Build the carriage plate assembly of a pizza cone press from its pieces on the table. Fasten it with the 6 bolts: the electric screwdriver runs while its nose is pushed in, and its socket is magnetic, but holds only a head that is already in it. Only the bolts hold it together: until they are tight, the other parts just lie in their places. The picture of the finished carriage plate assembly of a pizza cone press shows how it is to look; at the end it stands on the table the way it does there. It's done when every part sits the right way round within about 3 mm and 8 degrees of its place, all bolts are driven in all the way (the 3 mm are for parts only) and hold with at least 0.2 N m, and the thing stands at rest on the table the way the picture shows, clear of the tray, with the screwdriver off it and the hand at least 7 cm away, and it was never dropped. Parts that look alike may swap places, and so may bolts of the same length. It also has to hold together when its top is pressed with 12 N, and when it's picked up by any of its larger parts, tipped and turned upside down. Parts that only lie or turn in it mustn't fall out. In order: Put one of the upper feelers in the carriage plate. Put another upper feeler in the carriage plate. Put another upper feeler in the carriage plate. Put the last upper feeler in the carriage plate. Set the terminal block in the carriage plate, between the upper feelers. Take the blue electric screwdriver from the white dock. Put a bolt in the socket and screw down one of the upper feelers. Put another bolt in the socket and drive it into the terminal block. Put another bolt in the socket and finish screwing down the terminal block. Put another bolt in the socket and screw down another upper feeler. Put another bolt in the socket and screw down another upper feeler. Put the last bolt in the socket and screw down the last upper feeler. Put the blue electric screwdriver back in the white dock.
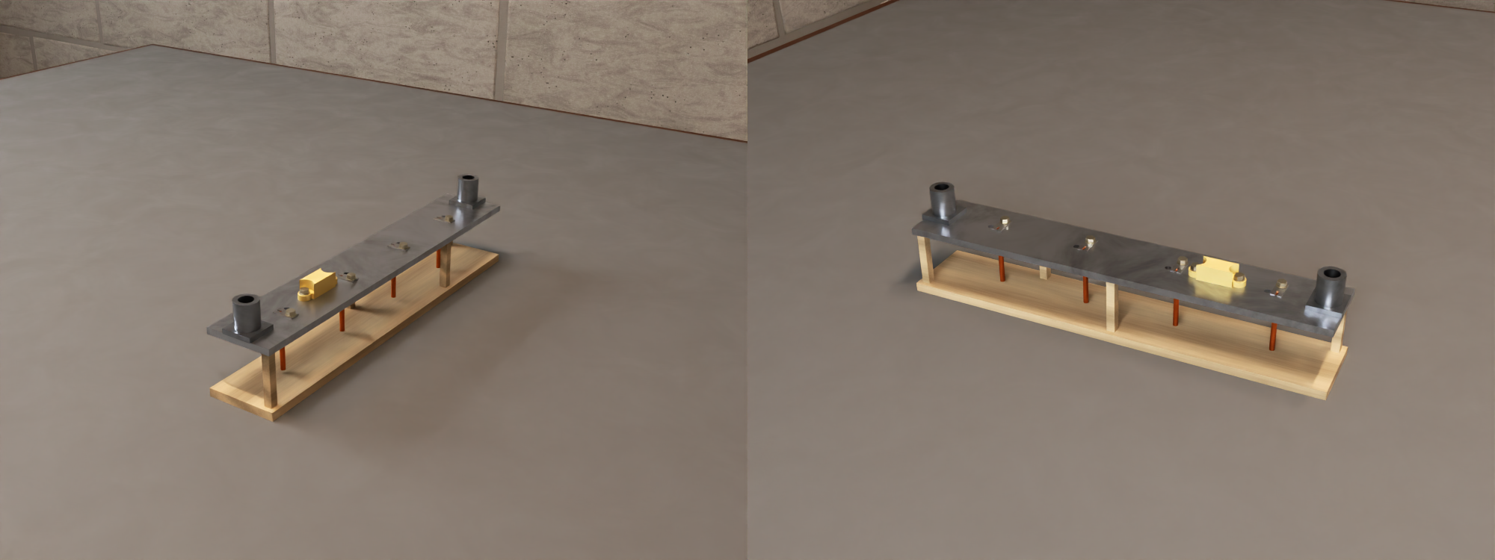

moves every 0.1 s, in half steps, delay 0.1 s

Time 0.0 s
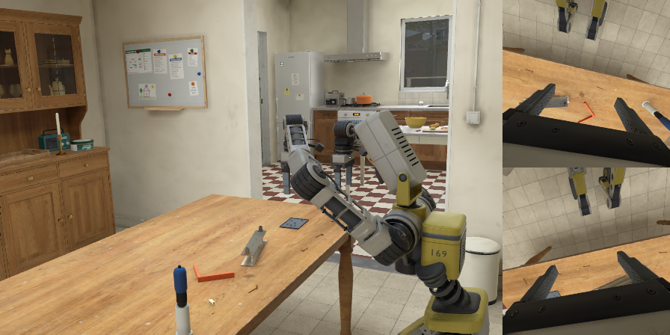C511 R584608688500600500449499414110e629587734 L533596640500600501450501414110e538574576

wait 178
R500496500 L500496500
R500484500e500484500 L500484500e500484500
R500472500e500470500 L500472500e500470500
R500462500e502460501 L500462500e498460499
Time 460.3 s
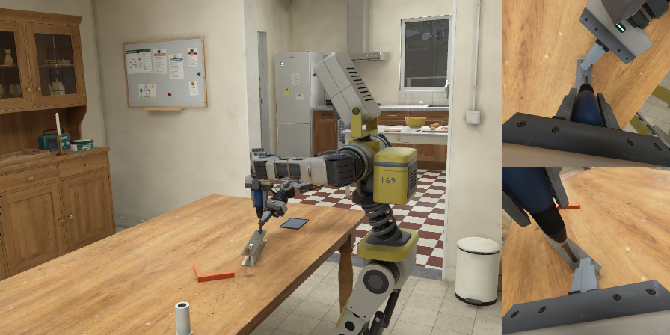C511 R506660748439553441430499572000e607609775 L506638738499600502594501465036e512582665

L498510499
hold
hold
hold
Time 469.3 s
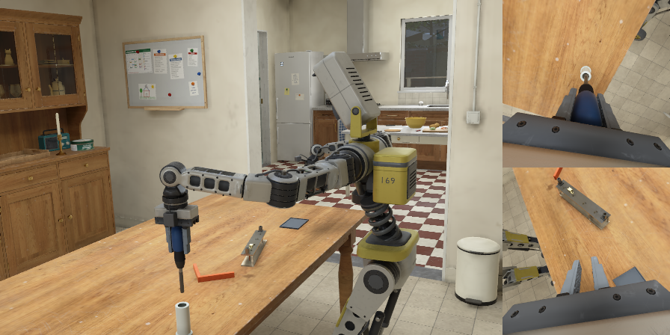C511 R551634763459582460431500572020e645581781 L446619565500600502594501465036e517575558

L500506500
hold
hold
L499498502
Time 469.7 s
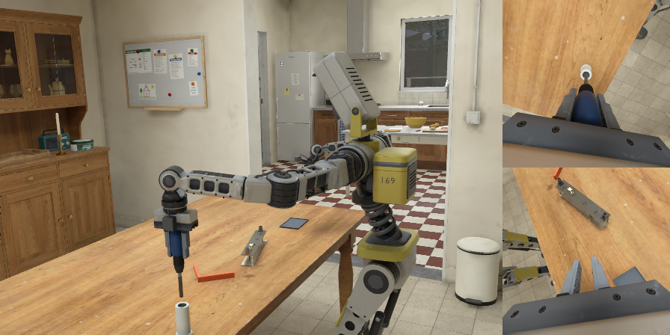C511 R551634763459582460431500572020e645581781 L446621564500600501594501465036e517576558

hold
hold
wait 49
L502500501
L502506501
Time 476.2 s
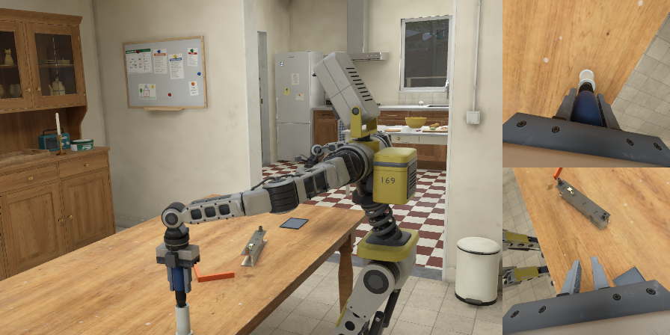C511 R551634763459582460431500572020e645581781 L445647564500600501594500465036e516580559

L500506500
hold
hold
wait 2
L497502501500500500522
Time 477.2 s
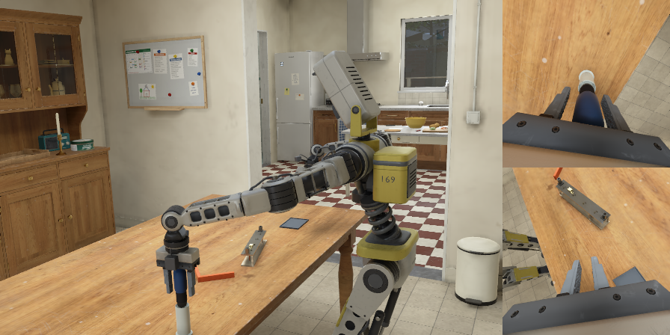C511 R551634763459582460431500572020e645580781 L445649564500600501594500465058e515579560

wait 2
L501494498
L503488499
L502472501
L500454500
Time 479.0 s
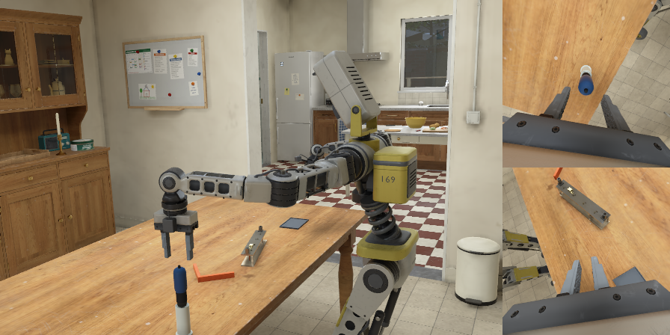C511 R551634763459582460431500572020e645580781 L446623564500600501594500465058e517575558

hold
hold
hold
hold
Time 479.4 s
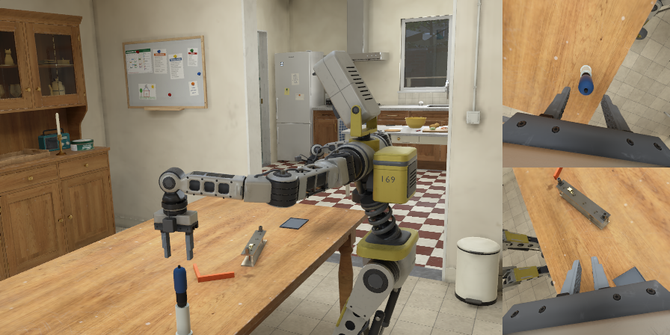C511 R551634763459582460431500572020e645580781 L446623564500600501594500465058e517575558

done
